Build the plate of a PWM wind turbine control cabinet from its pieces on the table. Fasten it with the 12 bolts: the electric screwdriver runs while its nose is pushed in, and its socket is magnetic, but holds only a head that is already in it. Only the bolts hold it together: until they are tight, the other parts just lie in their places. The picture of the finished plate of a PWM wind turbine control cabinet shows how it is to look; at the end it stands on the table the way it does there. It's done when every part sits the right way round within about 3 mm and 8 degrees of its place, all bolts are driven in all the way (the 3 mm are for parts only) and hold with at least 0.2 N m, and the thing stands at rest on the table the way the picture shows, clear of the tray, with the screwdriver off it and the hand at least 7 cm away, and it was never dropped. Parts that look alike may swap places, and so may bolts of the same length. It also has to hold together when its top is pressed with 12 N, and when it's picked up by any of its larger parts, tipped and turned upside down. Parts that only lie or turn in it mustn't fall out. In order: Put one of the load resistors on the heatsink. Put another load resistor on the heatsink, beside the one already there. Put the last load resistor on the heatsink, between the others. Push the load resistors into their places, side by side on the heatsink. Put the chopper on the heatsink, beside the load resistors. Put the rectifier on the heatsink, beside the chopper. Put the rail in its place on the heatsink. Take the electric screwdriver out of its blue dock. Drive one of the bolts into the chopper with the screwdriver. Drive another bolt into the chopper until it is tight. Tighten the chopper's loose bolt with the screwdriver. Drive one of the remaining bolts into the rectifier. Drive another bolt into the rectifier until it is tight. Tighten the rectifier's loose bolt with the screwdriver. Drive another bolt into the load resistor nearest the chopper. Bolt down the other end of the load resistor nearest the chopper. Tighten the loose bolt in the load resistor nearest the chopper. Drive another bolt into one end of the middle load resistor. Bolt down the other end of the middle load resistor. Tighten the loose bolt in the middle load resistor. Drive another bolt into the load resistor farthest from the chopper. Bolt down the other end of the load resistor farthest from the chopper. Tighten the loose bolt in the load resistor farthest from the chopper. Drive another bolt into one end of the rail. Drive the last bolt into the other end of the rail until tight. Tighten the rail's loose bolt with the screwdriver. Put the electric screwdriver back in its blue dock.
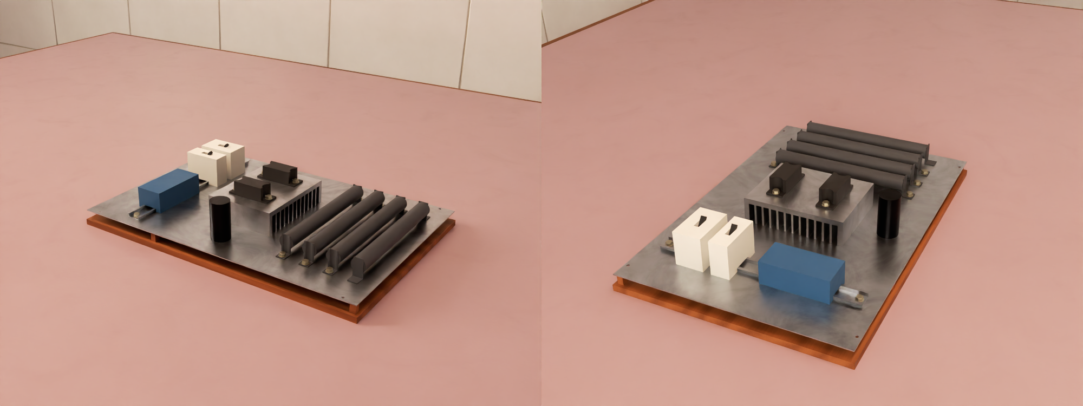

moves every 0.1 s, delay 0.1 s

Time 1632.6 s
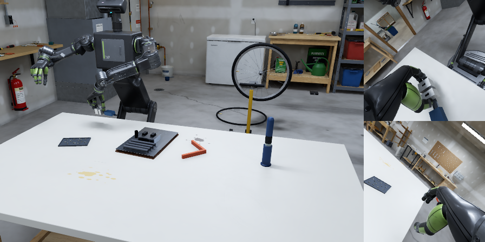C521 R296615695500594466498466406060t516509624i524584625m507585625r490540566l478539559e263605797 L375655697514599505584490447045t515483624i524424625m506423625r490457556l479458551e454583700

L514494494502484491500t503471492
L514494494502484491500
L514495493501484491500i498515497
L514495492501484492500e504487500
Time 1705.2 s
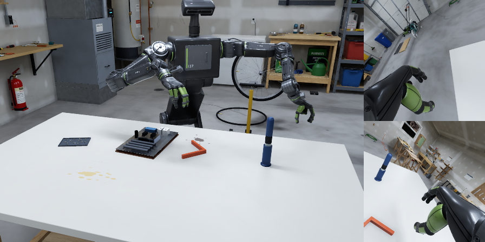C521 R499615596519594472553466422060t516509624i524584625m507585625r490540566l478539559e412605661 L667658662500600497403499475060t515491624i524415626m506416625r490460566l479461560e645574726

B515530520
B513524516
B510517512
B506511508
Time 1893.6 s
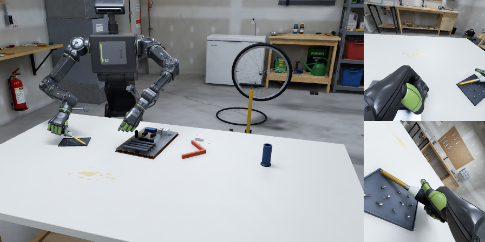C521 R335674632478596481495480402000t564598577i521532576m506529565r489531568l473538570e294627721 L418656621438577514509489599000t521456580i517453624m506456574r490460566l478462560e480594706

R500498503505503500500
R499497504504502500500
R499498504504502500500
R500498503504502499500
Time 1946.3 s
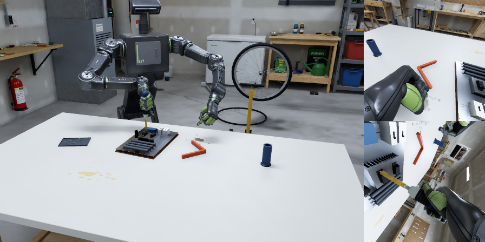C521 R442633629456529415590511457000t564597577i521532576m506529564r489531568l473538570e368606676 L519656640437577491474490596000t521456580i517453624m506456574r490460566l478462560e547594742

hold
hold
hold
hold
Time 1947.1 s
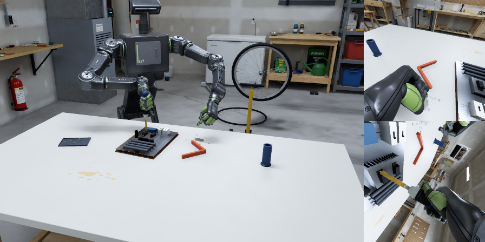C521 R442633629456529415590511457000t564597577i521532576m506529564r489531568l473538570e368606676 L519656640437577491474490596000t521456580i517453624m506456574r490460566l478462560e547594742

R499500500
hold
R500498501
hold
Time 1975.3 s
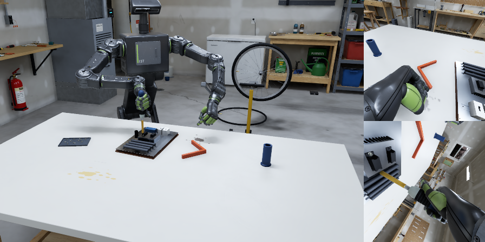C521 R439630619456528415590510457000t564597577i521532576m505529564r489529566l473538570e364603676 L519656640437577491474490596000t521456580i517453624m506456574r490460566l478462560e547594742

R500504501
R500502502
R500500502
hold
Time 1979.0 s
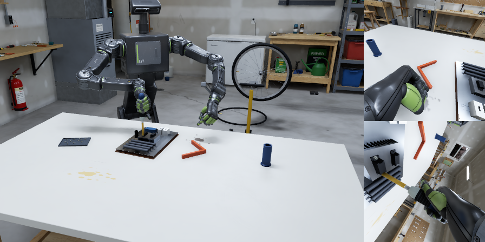C521 R439633620456528415590510457000t564597577i521532576m505529564r489529566l473538570e364605676 L519656640437577491474490596000t521456580i517453624m506456574r490460566l478462560e546594742

R498499501
Re501497498
hold
hold
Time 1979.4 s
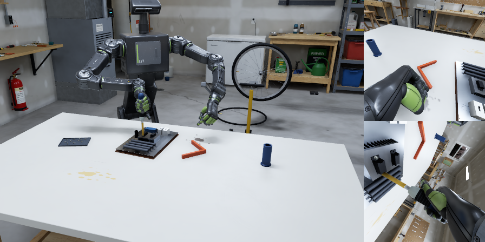C521 R438633620456528415590509457000t564597577i521532576m505529564r489529566l473538570e364605676 L519656640437577491474490596000t521456580i517453624m506456574r490460566l478462560e547594742

R500499500
R499501500
R499502500
R498503500
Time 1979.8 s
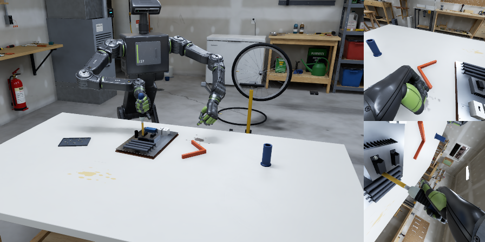C521 R438633620456529415590509457000t564597577i521532576m505529564r489529566l473538570e364604676 L519656641437577491474490596000t521456580i517453624m506456574r490460566l478462560e547594742

R499504500
R499504500
R499505500
R499505500
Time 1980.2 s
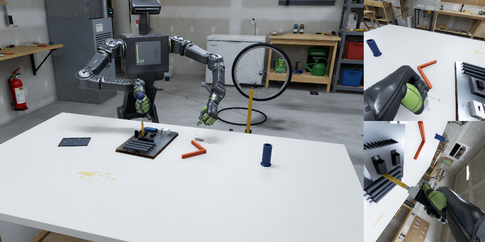C521 R438634619456529415590509457000t564597577i521532575m505528564r489529566l473538570e364605676 L519656641437577491474490596000t521456580i517453624m506456574r490460566l478462560e546594741

R499505500
hold
hold
hold
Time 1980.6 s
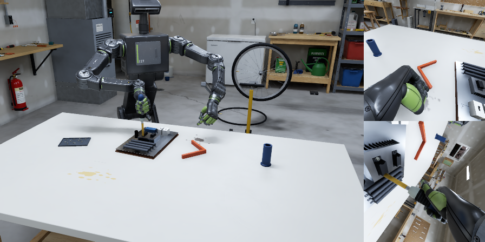C521 R438635619456530415590509457000t564597577i521532575m505528564r489529566l473538570e364605676 L519656641437577491474490596000t521456580i517453624m506456574r490460566l478462560e546594741

hold
hold
hold
hold
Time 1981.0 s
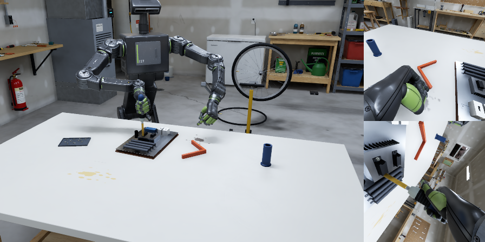C521 R438635619456530415590510457000t564597577i521532575m505528564r489529566l473538570e364605676 L519656641437577491474490596000t521456580i517453624m506456574r490460566l478462560e546594741

hold
hold
hold
hold
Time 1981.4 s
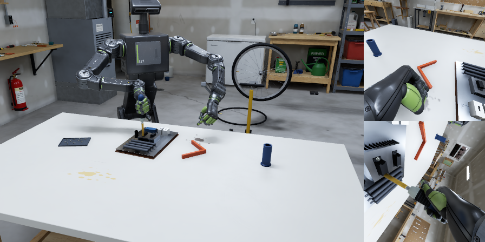C521 R438635619456530415590510457000t564597577i521532575m505528564r489529566l473538570e364605676 L519656641437577491474490596000t521456580i517453624m506456574r490460566l478462560e546594741

hold
hold
hold
hold
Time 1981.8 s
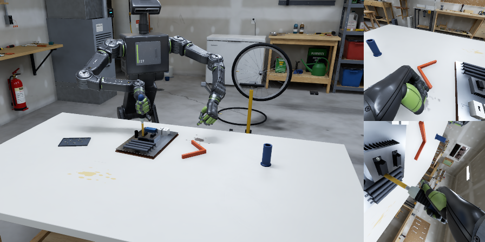C521 R438635619456530415590510457000t564597577i521532575m505528564r489529566l473538570e364605676 L519656641437577491474490596000t521456580i517453624m506456574r490460566l478462560e546594741

hold
hold
hold
hold
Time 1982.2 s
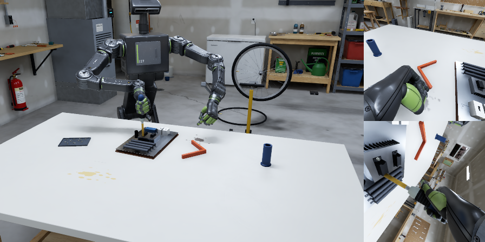C521 R438635619456530415590510457000t564597577i521532575m505528564r489529566l473538570e364605676 L519656641437577491474490596000t521456580i517453624m506456574r490460566l478462560e546594741

hold
hold
hold
hold
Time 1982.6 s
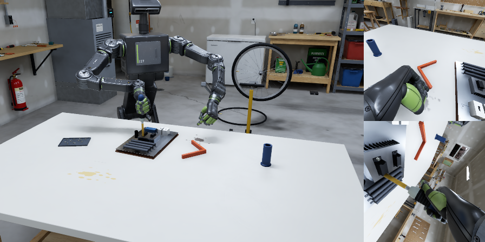C521 R438635619456530415590509457000t564597577i521532576m505528564r489529566l473538570e364605676 L519656641437577491474490596000t521456580i517453624m506456574r490460566l478462560e546594741

Rr500502495
hold
hold
Rr500502495
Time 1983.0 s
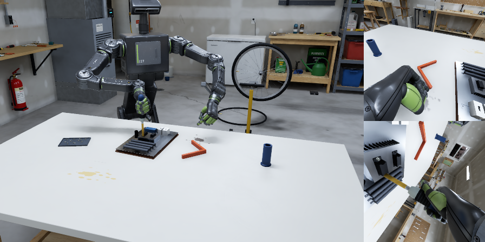C521 R438635619456530415590509457000t564597577i521532576m505528564r489529565l473538570e364605676 L519656641437577491474490596000t521456580i517453624m506456574r490460566l478462560e546594741

hold
hold
hold
hold
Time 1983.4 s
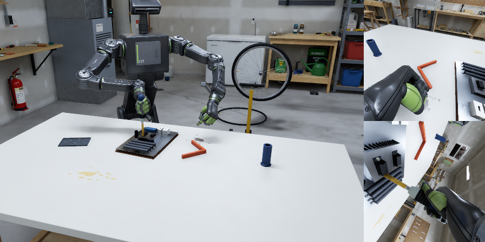C521 R438635619456530415590509457000t564597577i521532576m505528564r489529565l473538570e364605676 L519656641437577491474490596000t521456580i517453624m506456574r490460566l478462560e546594741

hold
hold
hold
R499501501
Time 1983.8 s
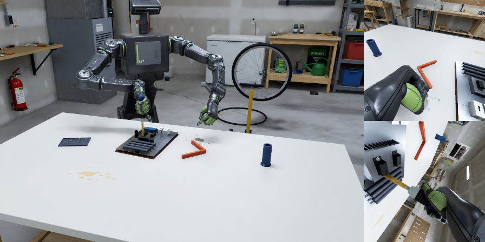C521 R438635619456530415590509457000t564597577i521532576m505528564r489529565l473538570e364605676 L519656641437577491474490596000t521456580i517453624m506456574r490460566l478462560e546594741

R499498501
R499495502
R500494502
R500493502
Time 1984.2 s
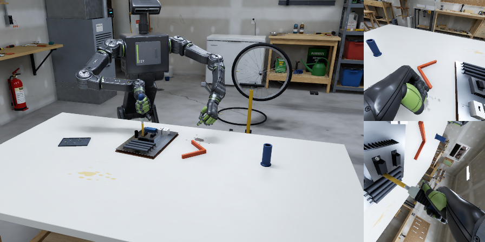C521 R438634619456529415590510457000t564597577i521532576m505528564r489529565l473538570e364605676 L519656640437577491474489596000t521456580i517453624m506456574r490460566l478462560e546594741

R500491502
R500489502
R500486502
R500485501
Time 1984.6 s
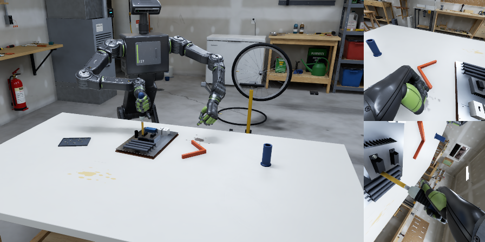C521 R439632620456528415590510457000t564597577i521532576m505528564r489529565l473538570e364604676 L519656640437577491474490596000t521456580i517453624m506456574r490460566l478462560e547594742

R500490501
R500496501
hold
hold
hold
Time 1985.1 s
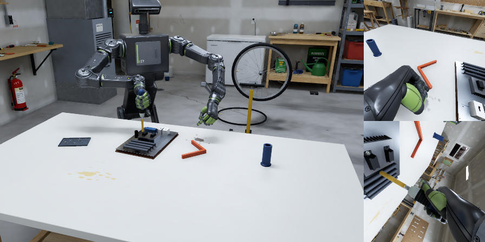C521 R439628620456528415590510457000t564597577i521532576m505528564r489529565l473538570e364603675 L519656640437577491474490596000t521456580i517453624m506456574r490460566l478462560e547594742

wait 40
R501496503
R502489506
R504487511
R506493518
R507500521
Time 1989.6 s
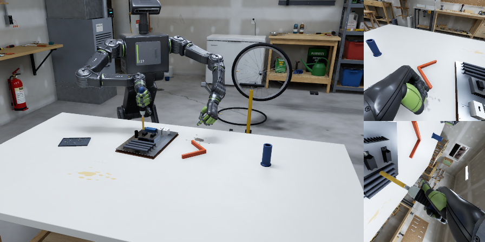C521 R439625622456528415590510457000t564597577i521532576m505528564r489529565l473538570e365602675 L519656640437577491474490596000t521456580i517453624m506456574r490460566l478462560e547594742

R506504518e508504499
R504506512r500502495
R502507506
R501506503
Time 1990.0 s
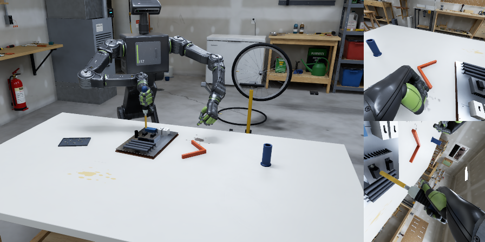C521 R442627629456528415590510457000t564597577i521532576m505528564r489529565l473538570e367604675 L519656640437577491474490596000t521456580i517453624m506456574r490460566l478462560e547594742

hold
hold
hold
hold
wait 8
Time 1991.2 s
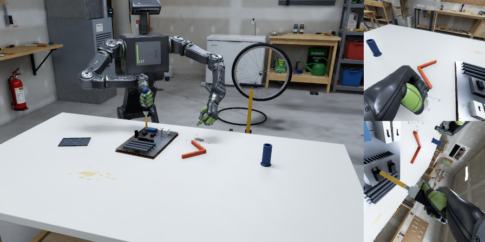C521 R442629629456528415590510457000t564597577i521532576m505528564r489529565l473538570e368605675 L519656640437577491474490596000t521456580i517453624m506456574r490460566l478462560e547594742

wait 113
R499499501
R499502501
R499505500500500499500
R500506500
R500506500
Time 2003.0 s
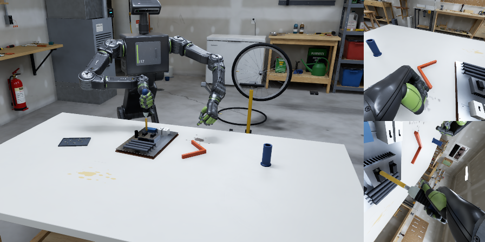C521 R442631629456528415590509457000t564597577i521532576m505528564r489529565l473538570e368606676 L519656640437577491474490596000t521456580i517453624m506456574r490460566l478462560e547594742

R500505500
R499503500
hold
hold
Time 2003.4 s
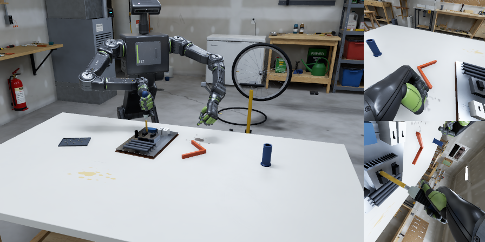C521 R442633629456528415590509457000t564597577i521532576m505528564r489529565l473538570e368607676 L519656640437577491474490596000t521456580i517453624m506456574r490460566l478462560e547594742

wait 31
R500499501
R500500501
R499500500
hold
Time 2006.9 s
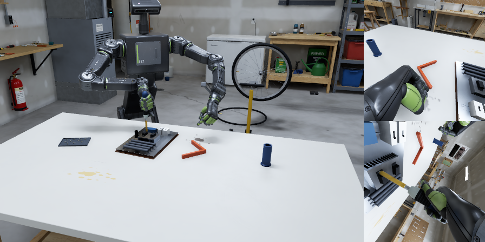C521 R442633629456528415590509457000t564597577i521532576m505528564r489529565l473538570e368607676 L519656640437577491474490596000t521456580i517453624m506456574r490460566l478462560e547594742

hold
R500499501
hold
R500499502
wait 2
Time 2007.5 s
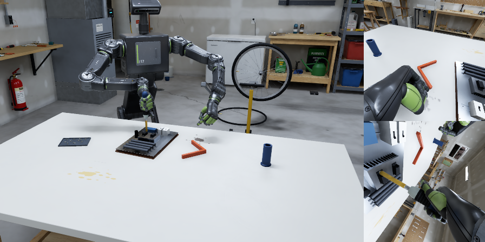C521 R442633629456528415590509457000t564597577i521532576m505528564r489529565l473538570e368607676 L519656640437577491474490596000t521456580i517453624m506456574r490460566l478462560e547594742

R499499502
R498499501
hold
R499499500
hold
R500499500
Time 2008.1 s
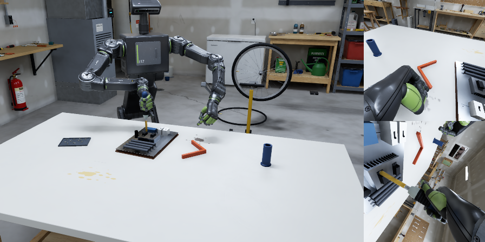C521 R442634629456529415590509457000t564597577i521532576m505528564r489529565l473538570e367607676 L519656641437577491474490596000t521456580i517453624m506456574r490460566l478462560e547594742

R500500500
R499501500
R499503500
hold
R499503500r500502495
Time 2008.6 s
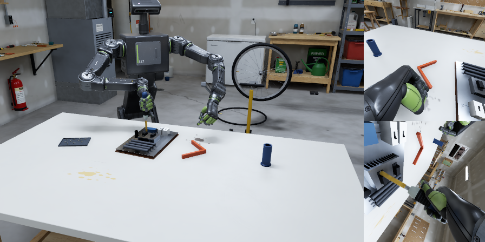C521 R442634628456529415590509457000t564597577i521532576m505528564r489529565l473538570e367607676 L519656641437577491474490596000t521456580i517453624m506456574r490460566l478462560e547594742

R499504500
hold
R499504501
hold
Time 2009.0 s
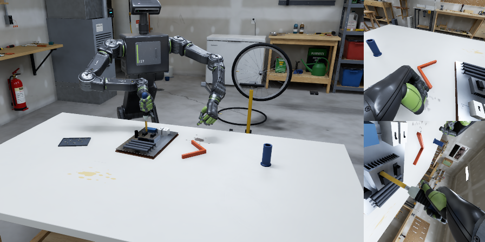C521 R442635628456529415590509457000t565597577i521532576m505528564r489529565l473538570e367608677 L519656641437577491474490596000t521456580i517453624m506456574r490460566l478462560e546594741

hold
hold
Rr500502495
hold
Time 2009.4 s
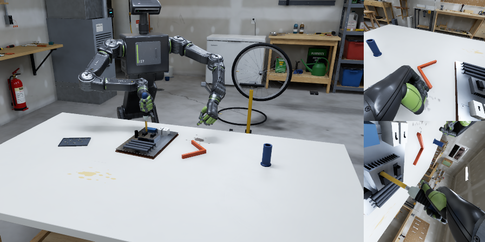C521 R442635628457529415590509457000t565597577i521532576m505528564r489529564l473538570e367608677 L519656641437577491474490596000t521456580i517453624m506456574r490460566l478462560e546594741

Rr500502495
hold
hold
Rr500502495
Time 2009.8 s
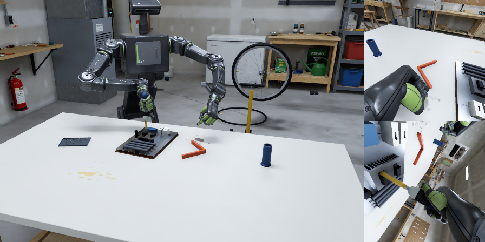C521 R442635628457530415590509457000t565597577i521532576m505528564r489529564l473538570e367608677 L519656641437577491474490596000t521456580i517453624m506456574r490460566l478462560e546594741

hold
R499499501
R499495502
R499494503
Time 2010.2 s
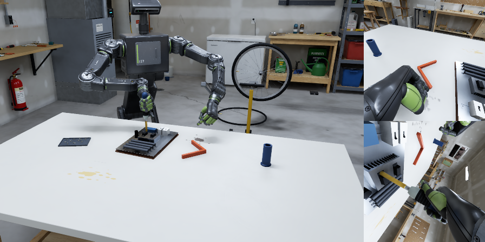C521 R442634628456530415590509457000t565597577i521532576m505528564r489529564l473538570e367608677 L519656641437577491474490596000t521456580i517453624m506456574r490460566l478462560e546594741

R500493503
R500491502
R499490502
R499488502e501492497
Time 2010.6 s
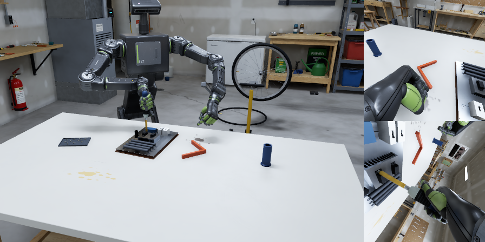C521 R442632629456528415590509457000t565597577i521532576m505528564r489529564l473538570e367607676 L519656640437577491474490596000t521456580i517453624m506456574r490460566l478462560e547594742

R500485501
R500488500
hold
hold
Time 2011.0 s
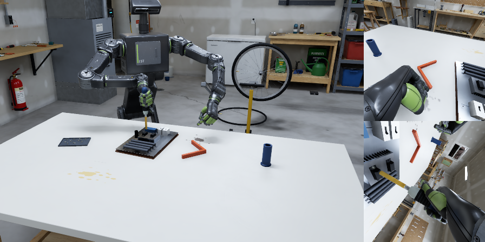C521 R442628629456528415590509457000t565597577i521532576m505528564r489529564l473538570e367604675 L519656640437577491474490596000t521456580i517453624m506456574r490460566l478462560e546594742

hold
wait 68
R500497501
R503492496500497500500
R506486489500493500500
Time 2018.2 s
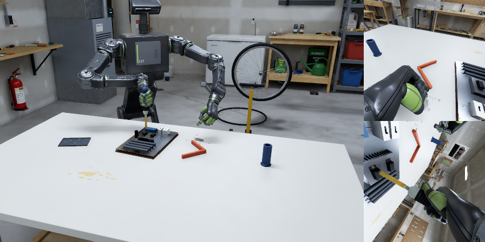C521 R442627628457528414590509457000t565597577i521532576m505528564r489529564l473538570e367604675 L519656640437577491474490596000t521456580i517453624m506456574r490460566l478462560e547594742

R508487481501489499500
R511491476501486499500
R513496476500485500500r500502495
R513497478500485500500
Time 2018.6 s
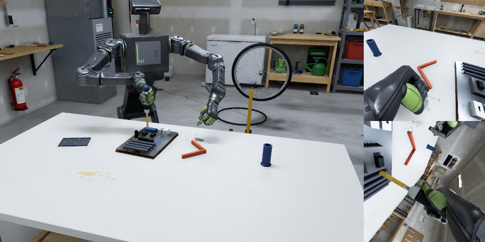C521 R447624619472528408596509473000t565597577i521532576m505528564r489529564l473538570e364600674 L519656640437577491474490596000t521456580i517453624m506456574r490460566l478462560e547594742

R511498482501487499500
R508498486500490499500e497492498
R504498493
hold
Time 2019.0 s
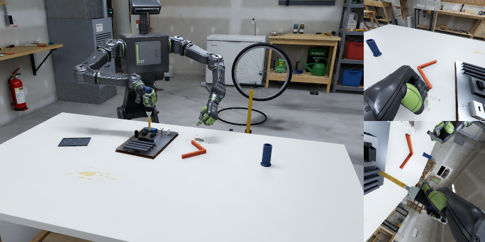C521 R452623611487528405599509489000t565597577i521532576m505528564r489528564l473538570e362597674 L519656640437577491474490596000t521456580i517453624m506456574r490460566l478462560e547594742

R500498502501499500500
hold
hold
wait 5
B498495494
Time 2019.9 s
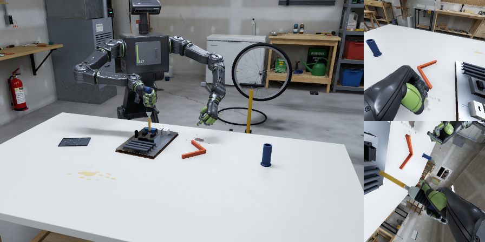C521 R453623611488528405599509490000t565597577i521532576m505528564r489528564l473538570e362596674 L519656640437577491474490596000t521456580i517453624m506456574r490460566l478462560e547594742

B495483481
B491470466
B487459454
B483450444
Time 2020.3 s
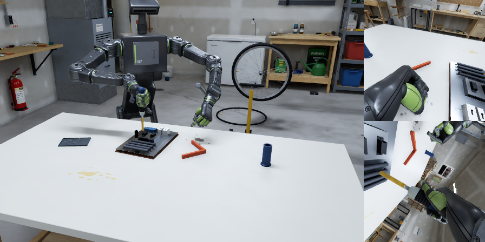C521 R439623610482528406598510485000t565597577i521532576m505528564r489528564l473538570e349596677 L506656636436577494479489597000t521456580i517453624m506456574r490460566l478462560e538594735

B481445439
B481446438
Rr500502495 B483450443
B486457451
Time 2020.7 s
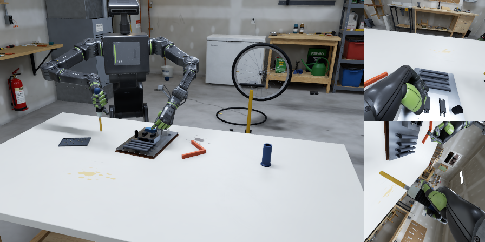C521 R382624610466528410594509467000t565597577i521532576m505528564r489528564l473538570e309596692 L453655623437577506497489599000t521456580i517453624m506456574r490460566l478462560e505594716

B489467463
B493481477
hold
hold
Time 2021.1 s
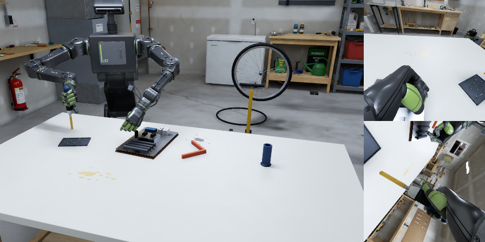C521 R347624616456528415590509457000t565597577i521532576m505528564r489528563l473538570e285596706 L419655621438578513508490599000t521456580i517453624m506456574r490460566l478462560e482594707

hold
hold
hold
hold
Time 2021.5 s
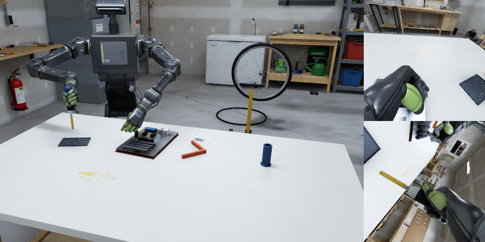C521 R350623616456528415590510457000t565597577i521532576m505528564r489528563l473538570e285596706 L422656621437577513508489599000t521456580i517453624m506456574r490460566l478462560e482594707

hold
hold
hold
hold
